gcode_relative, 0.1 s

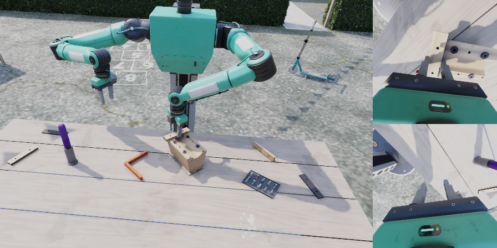R 363 -344 1010, 0 0 -100, 87 -50 0, 46. L 428 8 884, -1 0 -100, 78 63 0, 29. Base. Camera 1412 95 1659, -81 -4 -59, -7 100 4

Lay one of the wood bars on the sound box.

T2 G91 G1 X0.0 Y0.0 Z0.0 A-0.2 B-0.1 C-0.1 S45.5
